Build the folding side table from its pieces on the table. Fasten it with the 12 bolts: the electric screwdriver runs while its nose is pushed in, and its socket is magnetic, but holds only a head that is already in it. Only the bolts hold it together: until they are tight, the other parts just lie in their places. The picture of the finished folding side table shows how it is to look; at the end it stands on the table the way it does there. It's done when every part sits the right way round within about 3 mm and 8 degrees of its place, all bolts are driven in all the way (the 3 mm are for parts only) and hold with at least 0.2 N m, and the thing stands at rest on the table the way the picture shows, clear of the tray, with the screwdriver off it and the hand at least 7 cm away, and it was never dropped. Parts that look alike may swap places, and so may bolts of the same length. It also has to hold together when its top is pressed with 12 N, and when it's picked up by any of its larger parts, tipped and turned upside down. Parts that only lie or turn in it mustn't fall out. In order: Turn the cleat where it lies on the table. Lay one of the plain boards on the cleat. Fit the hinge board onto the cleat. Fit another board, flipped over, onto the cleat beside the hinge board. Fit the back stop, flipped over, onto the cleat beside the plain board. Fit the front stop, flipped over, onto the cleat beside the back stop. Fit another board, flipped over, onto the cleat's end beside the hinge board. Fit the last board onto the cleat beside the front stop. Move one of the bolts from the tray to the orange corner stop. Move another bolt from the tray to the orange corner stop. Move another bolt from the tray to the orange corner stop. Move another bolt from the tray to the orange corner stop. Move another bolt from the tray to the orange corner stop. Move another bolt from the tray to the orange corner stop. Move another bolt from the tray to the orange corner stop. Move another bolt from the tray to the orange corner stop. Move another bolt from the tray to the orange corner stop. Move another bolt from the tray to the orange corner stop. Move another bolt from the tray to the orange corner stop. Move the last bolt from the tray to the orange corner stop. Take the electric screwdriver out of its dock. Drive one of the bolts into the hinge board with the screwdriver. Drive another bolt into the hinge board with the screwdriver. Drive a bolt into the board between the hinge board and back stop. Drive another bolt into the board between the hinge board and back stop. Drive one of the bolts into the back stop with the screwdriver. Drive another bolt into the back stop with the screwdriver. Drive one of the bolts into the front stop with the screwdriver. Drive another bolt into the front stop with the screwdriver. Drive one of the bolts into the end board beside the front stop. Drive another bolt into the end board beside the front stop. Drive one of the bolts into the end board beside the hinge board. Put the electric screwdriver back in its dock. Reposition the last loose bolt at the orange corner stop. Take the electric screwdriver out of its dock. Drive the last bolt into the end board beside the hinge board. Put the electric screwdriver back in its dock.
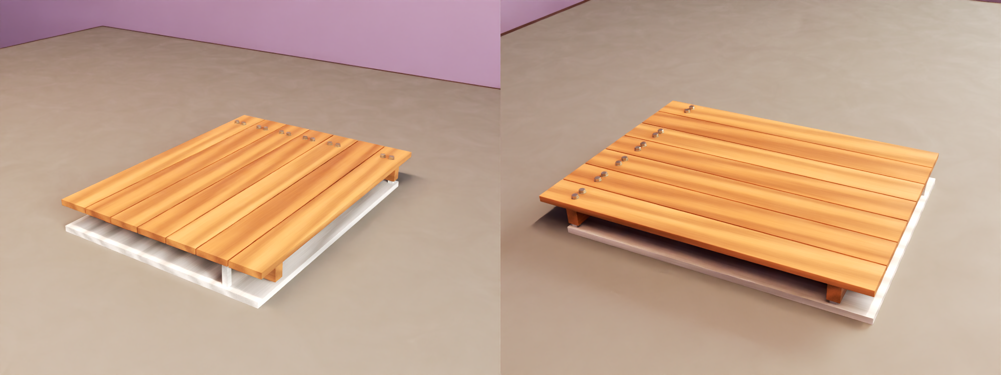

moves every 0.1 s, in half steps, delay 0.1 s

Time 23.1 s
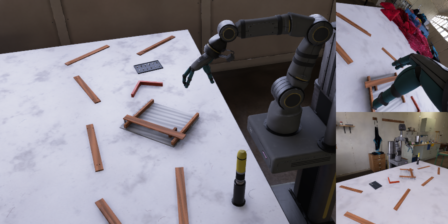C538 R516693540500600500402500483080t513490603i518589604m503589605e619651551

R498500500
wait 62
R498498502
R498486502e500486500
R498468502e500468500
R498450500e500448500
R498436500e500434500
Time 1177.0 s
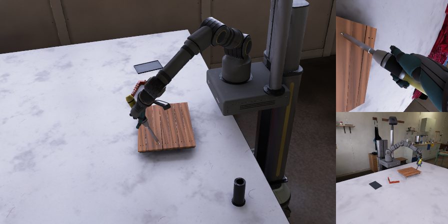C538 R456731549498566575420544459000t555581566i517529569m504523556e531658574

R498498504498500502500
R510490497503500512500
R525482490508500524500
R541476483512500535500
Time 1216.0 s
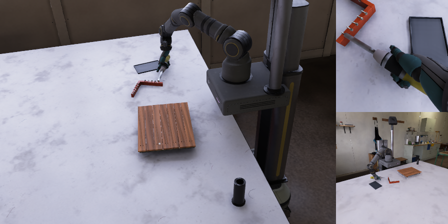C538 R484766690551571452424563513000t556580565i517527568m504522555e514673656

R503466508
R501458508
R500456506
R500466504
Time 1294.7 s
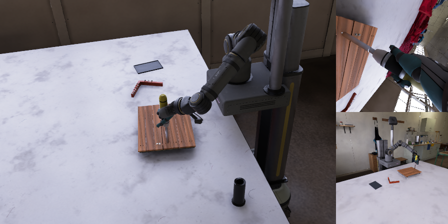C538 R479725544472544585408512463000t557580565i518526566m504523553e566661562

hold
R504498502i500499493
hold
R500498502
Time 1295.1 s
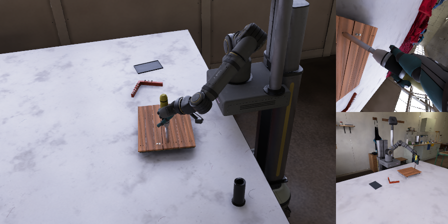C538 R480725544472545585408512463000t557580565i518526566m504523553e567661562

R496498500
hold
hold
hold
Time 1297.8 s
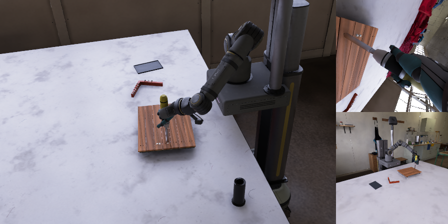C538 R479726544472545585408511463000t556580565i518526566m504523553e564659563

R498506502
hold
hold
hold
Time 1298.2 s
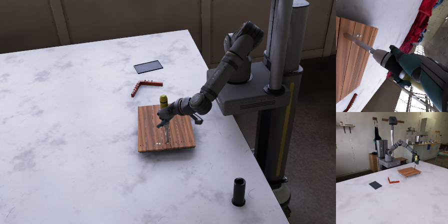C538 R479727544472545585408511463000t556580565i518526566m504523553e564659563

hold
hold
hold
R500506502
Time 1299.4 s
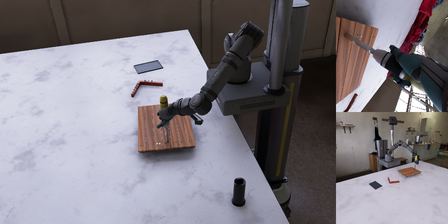C538 R479727544472545585408511463000t556580565i518526566m504523553e564659563

hold
hold
hold
hold
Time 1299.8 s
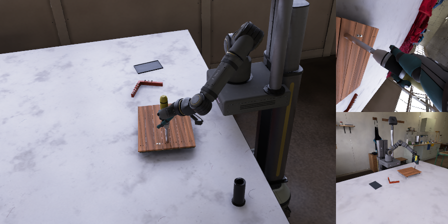C538 R479727544472545585408511463000t556580565i518526566m504523553e564660563

hold
hold
R500506500
hold
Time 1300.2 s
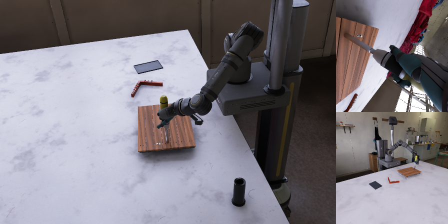C538 R479727544472545585408511463000t556580565i518526566m504523553e564660563

hold
hold
hold
hold
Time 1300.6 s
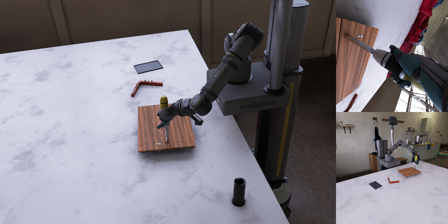C538 R479727544472545585408511463000t556580565i518526566m504523553e564660562

hold
hold
hold
hold
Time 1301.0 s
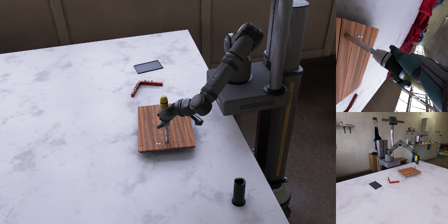C538 R479727544472545585408511463000t556580565i518526566m504523553e564660562

hold
Re453476517
hold
R498502502
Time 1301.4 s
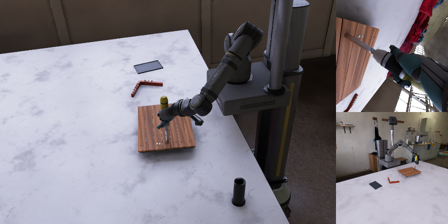C538 R480728544472545585408512463000t556580565i518526566m504523553e563659563

hold
R498504502
R498506502504502500500i500499492
hold
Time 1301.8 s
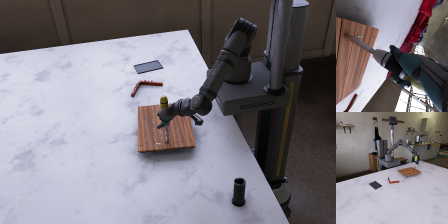C538 R479728544471545585408511463000t557580566i518526566m504523554e558657565

hold
hold
hold
hold
hold
R500506504
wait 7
Re490500501
hold
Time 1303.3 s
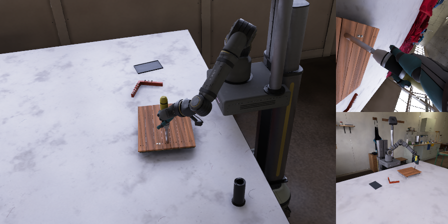C538 R479728544472544585408512463000t557580565i517526566m504523553e558657565

hold
hold
hold
hold
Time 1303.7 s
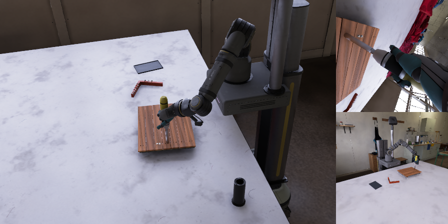C538 R479728544472544585408511464000t557580565i517526566m504523553e556656565

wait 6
R498500502
R498496504500500498500
R501498516490500501500
R504504532476500506500
R509512545466500508500
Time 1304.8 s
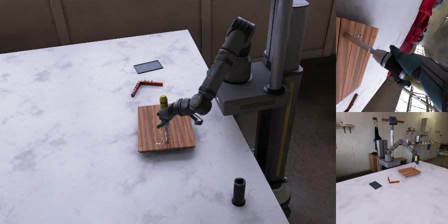C538 R479727545472548583408509463000t557580565i517526566m504523553e557654567

R512516551459500509500
R512520553457500509500
R512524553457500509500
R511526547461500509500
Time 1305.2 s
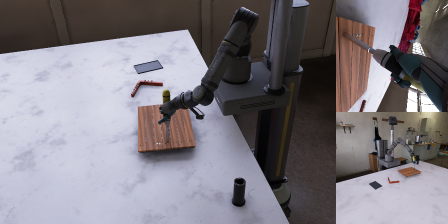C538 R481730552468563570407496462000t557580565i517526566m504523554e561647573

R511524541464500506500
R506516532474500506500
R503508522484500503500
R501496514
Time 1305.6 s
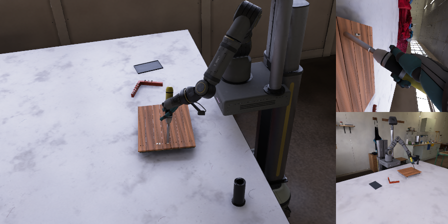C538 R482734557466573559408486464000t557580565i517526566m504523554e564644576

R501484512
R501474512
R501466514
R501472512
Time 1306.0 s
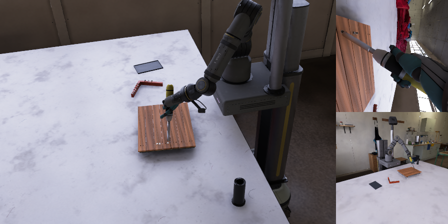C538 R483732559466573558408485464000t557580565i517526566m504523554e564643578

R501480508
hold
hold
hold
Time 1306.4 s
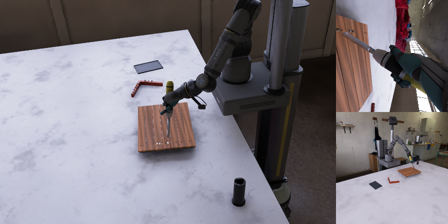C538 R483729560466573559408486464000t557580565i517526566m504523554e564641581

R498498500498500500500
hold
hold
hold
hold
hold
hold
hold
hold
hold
hold
hold
hold
R500498502
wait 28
R498496506500502498500
R497494516504506494500
R494488532507512485500
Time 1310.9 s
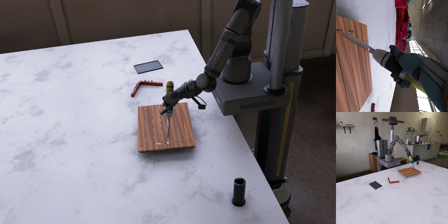C538 R483729560465573558408485464000t557580565i517526566m504523554e564640581

R488484557514520473500
R483482579517528461500
R479486602517532451500
R476492614514534445500
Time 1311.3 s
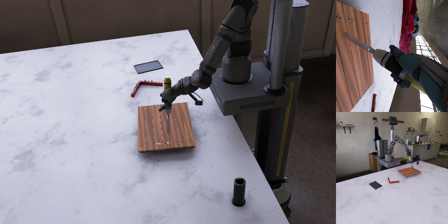C538 R482727567479573565404497472000t557580565i517526566m504523553e560639584

R474500624508534441500
R475506630500532438500
R477516634492530438500
R479522636482528439500
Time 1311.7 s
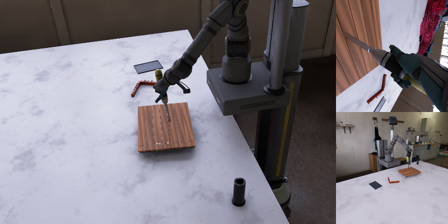C538 R480727587517569570406532492000t557580565i517526566m504523553e549637590

R481530638476524445500
R481536638469522452500
R483542637463518458500
R483544637458518467500
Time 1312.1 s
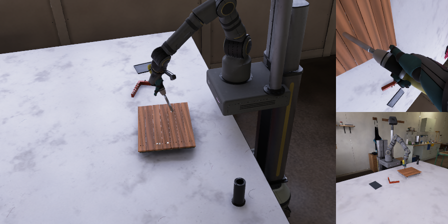C538 R478731605544567560417555498000t557580565i517526566m504523553e541638594

R483540637452516475500
R484534641449516483500
R482524644447516492500
R484518647446516502500
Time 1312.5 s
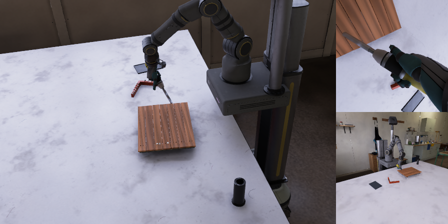C538 R476738625560570539427567491000t557580565i517526566m504523553e529640604

R486514647447514512500
R490514649449516521500
R492516647456516529500
R494516645462518537500
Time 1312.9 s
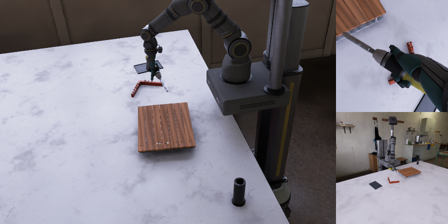C538 R474741646560579512424561479000t557580565i517526566m504523553e522644620

R495516639469518540500e501526602
R495516635475520546500
R495516633483522547500
R493516629491524551500
